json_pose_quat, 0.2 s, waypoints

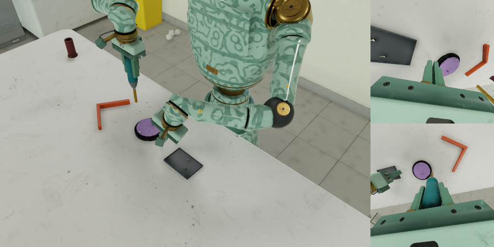R 479 -83 1002, 0 0 -100, 0 -100 0, 33. L 508 85 822, -2 -39 -92, 15 -91 38, 3. Camera 989 649 1630, -51 -49 -71, -69 72 0
{"right": {"position": [0.479, -0.083, 1.002], "rotation": [0.001, -1.000, 0.002, 0.002], "gripper": 0.033}, "left": {"position": [0.508, 0.085, 0.822], "rotation": [0.199, 0.977, 0.073, -0.025], "gripper": 0.003}}

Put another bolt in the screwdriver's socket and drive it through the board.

{"right": {"rotation": [0.000, -1.000, 0.002, 0.001], "gripper": 0.023}, "left": {"position": [0.508, 0.098, 0.820], "rotation": [0.114, 0.987, -0.111, -0.002], "gripper": 0.007}}
